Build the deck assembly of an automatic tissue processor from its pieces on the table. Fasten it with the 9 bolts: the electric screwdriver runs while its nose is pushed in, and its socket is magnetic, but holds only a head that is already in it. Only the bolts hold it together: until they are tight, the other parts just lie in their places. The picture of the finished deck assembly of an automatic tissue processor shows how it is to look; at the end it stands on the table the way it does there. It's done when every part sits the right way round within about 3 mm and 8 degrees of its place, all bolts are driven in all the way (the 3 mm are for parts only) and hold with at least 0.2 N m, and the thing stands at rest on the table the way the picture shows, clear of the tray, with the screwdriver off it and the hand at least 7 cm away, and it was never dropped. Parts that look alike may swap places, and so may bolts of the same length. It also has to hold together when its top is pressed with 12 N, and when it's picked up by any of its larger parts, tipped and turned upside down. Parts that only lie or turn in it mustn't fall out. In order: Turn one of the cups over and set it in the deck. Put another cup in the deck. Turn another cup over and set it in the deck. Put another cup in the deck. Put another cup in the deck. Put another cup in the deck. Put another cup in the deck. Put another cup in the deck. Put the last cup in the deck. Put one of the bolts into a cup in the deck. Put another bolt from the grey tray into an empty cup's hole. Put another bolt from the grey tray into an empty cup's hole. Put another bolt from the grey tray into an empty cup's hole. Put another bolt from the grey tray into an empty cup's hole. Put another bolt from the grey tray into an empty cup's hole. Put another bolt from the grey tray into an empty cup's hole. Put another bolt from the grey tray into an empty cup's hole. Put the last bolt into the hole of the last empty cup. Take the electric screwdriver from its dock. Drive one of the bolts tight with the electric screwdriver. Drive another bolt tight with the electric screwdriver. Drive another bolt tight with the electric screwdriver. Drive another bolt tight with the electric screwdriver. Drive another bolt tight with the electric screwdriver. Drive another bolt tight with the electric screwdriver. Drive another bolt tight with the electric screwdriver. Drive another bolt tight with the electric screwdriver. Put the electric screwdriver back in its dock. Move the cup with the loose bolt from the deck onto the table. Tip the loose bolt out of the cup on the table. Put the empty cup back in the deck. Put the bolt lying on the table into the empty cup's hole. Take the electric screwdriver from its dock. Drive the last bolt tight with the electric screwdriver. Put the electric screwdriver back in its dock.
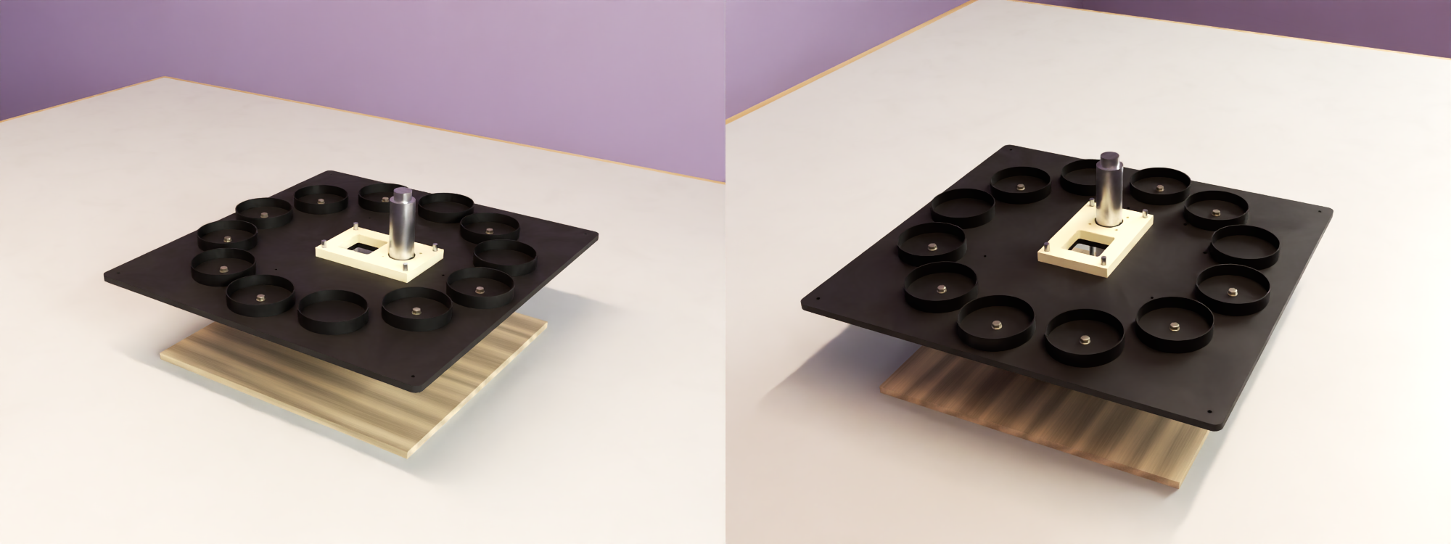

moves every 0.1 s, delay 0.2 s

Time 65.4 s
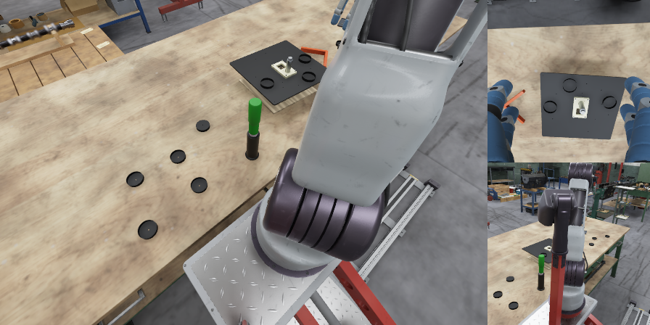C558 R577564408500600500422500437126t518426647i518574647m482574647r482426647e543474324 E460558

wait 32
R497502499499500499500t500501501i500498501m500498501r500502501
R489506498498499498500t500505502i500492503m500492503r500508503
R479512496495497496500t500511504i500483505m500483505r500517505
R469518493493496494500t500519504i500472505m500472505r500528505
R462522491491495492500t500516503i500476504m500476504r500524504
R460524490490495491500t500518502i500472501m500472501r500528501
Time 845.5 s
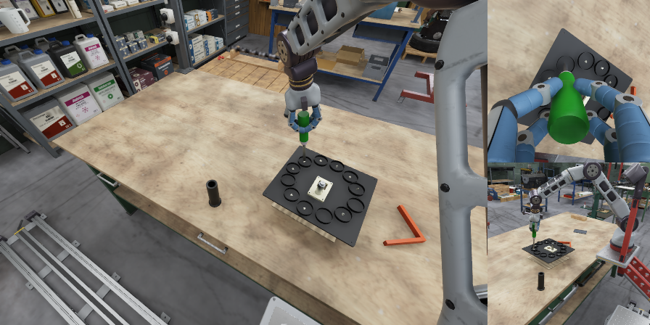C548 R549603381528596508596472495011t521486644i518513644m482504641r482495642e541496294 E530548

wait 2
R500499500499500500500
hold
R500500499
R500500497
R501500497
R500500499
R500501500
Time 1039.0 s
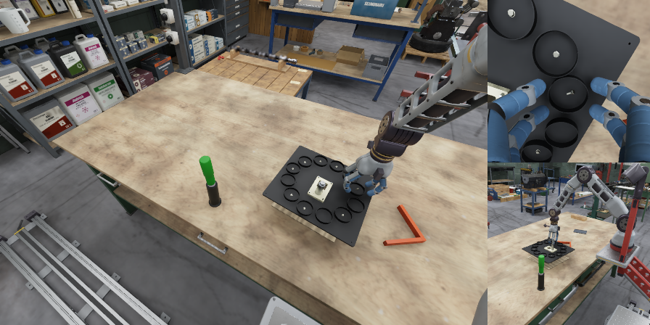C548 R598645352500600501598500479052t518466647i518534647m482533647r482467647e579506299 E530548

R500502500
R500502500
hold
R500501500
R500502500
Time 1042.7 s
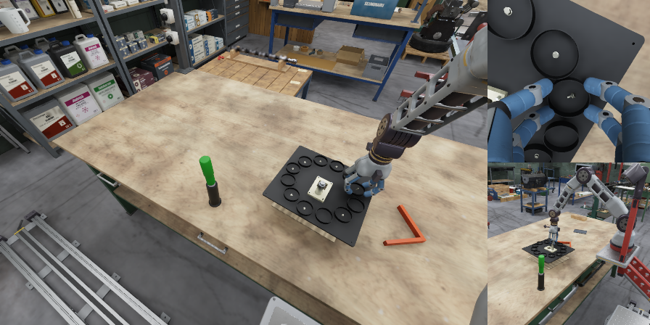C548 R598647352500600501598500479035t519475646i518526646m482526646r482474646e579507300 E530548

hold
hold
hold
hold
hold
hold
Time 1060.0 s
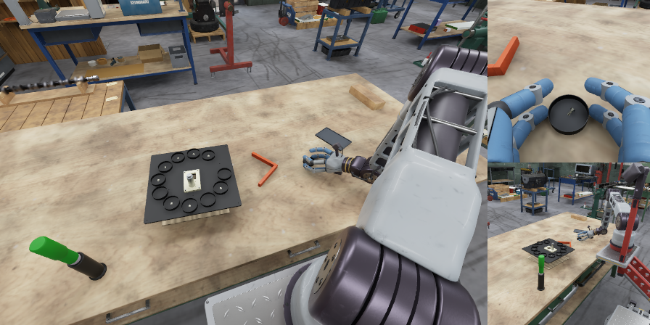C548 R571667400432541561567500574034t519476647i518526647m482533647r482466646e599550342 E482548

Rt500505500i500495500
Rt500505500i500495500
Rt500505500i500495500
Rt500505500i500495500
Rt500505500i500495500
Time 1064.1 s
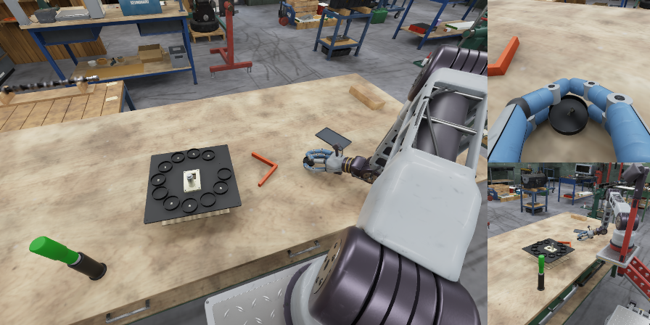C548 R571667400432541562567500574000t519496646i518506646m482530646r482468646e599550342 E482548

hold
hold
hold
hold
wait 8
R500496500
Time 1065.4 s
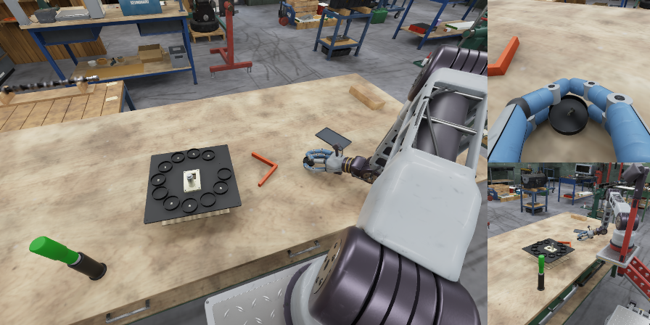C548 R571667400432541562567500574000t519496646i518506646m482530646r482468646e599550342 E482548

R499487501499500499500
R499483502496500496500
R498486502493500492500
R498492502490500489500
R497495502489500488500
R497497502489500488500
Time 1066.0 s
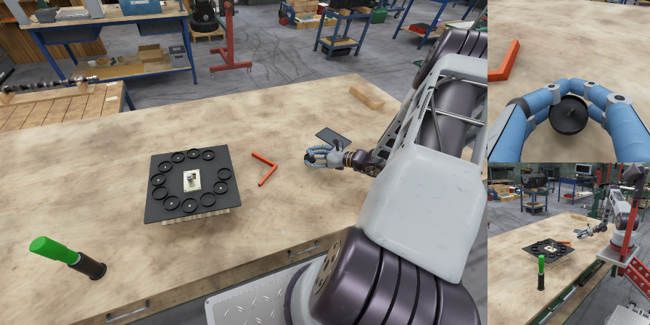C548 R571661401435548559567500574000t519496646i518506646m482530646r482468646e596541341 E482548

R496499502488499488500
R497500502488500487500
R498500503489500487500
R498499502489500488500
R498500503488500488500
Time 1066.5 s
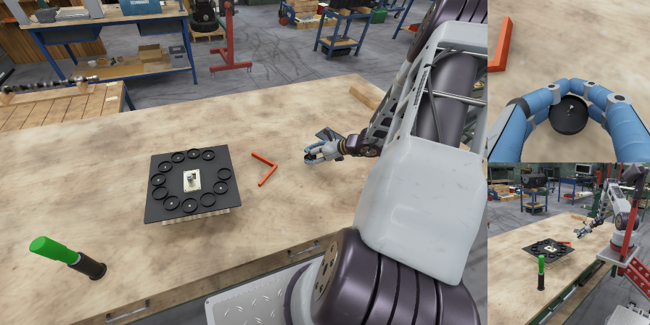C548 R570661402449572547567500574000t519496646i518506646m482530646r482468646e585528341 E482548

R497500502488500487500
R496500502489500487500
R497500502489500488500
R497501502488500488500
R498501502488500487500
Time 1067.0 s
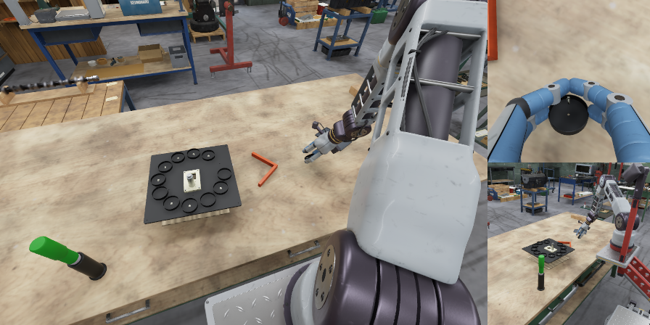C548 R569661402467589530567500574000t519496646i518506646m482530646r482468646e573521343 E482548

R497502502489500487500
R497503502489500488500
R498502502489500488500
R499502502488500487500
R499503502488500487500
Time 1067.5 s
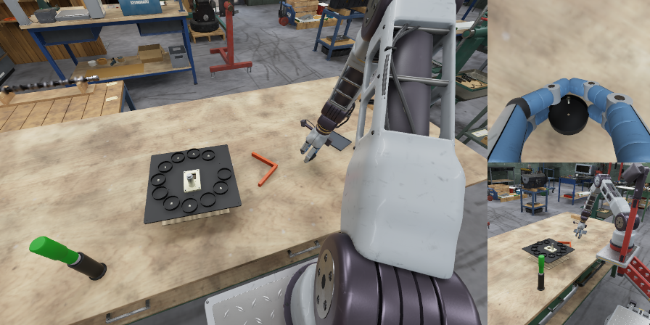C548 R568662403488599511567500574000t519496646i518506646m482530646r482468646e563521346 E482548

R499504502489500487500
R499503501489500487500
R498503501489500487500
R498503501489500487500
R499504501489500487500
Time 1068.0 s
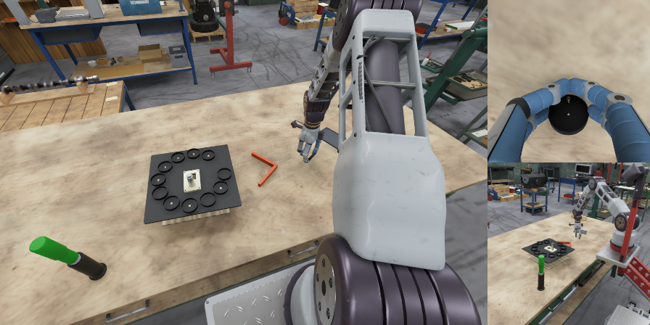C548 R568664403511599490567500575000t519496646i518506646m482530646r482468646e553528351 E482548

R499504501488501487500
R499504501489500488500
R499504501489500488500
R499503501490500489500
R499503500492500492500
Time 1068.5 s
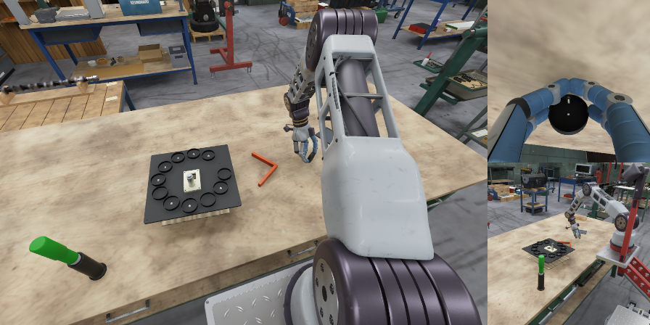C548 R568666403533590471567500574000t519496646i518506646m482530646r482468646e544540357 E482548

R500501500496500495500
hold
hold
hold
hold
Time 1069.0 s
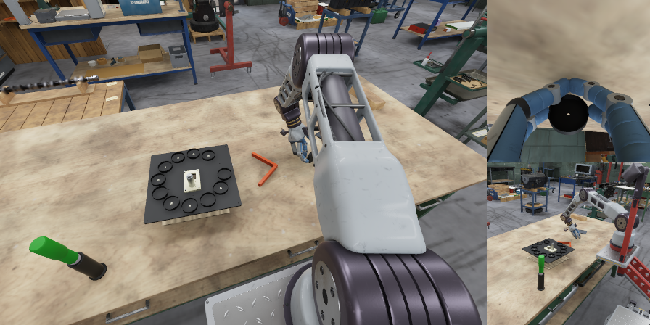C548 R568666403543581461567500574000t519496646i518506646m482530646r482468646e540549360 E482548

hold
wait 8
R500500499501500501500
R500499499503500503500
R499498498506500507500
R499497498509500510500
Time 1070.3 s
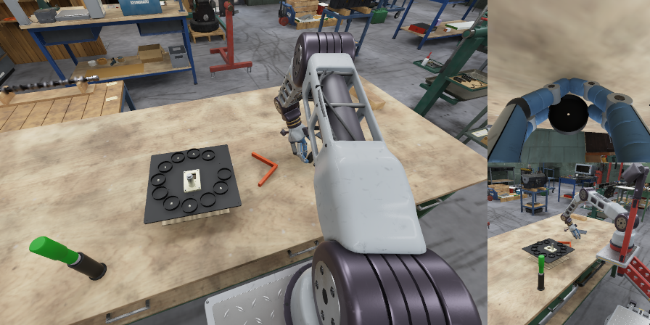C548 R568666403542582462567500574000t519496646i518506646m482530646r482468646e540548360 E482548

R498496497511500512500
R498496497511500512500
R498496496511500512500
R498496496511500513500
R499496496511500513500
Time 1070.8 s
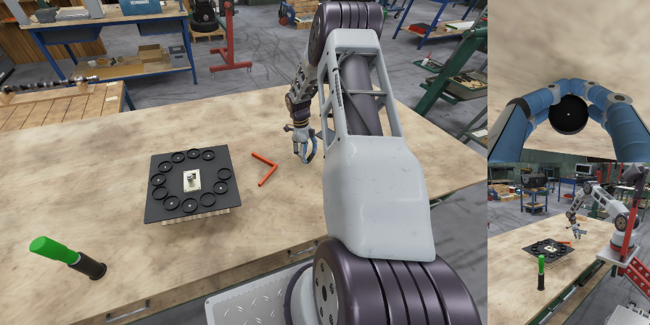C548 R567665402526594477567499574000t519496646i518506646m482530646r482468646e546535356 E482548

R499497495511500513500
R498497494511500512500
R498496494511500512500
R498497494511500513500
R498497494511500513500
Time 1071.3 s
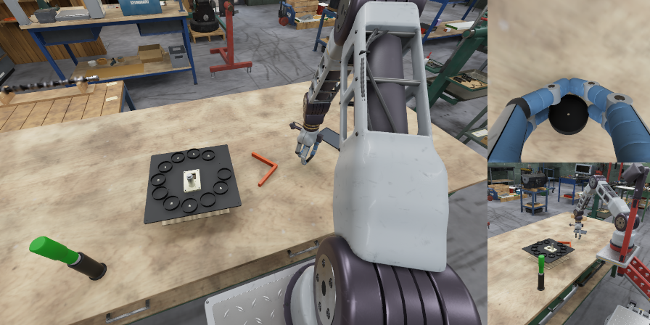C548 R565663400504600497567500574000t519496646i518506646m482530646r482468646e553524349 E482548

R498498493511500512500
R497498492510500512500
R497498492510500512500
R497498493511500512500
R497498493511500512500
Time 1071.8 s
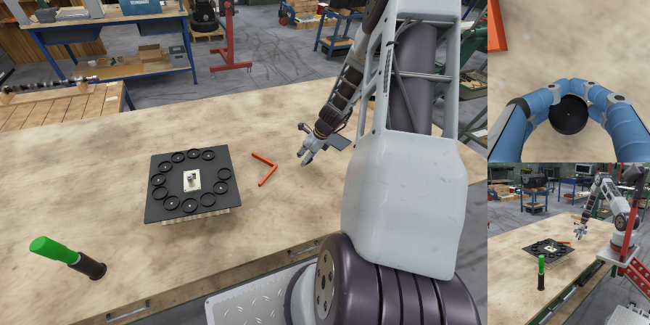C548 R563662397482597516567500574000t519496646i518506646m482530646r482469646e562518344 E482548

R497499493511500512500
R497499492511500512500
R497499492512500512500
R497499492512499512500
R498500493511499512500
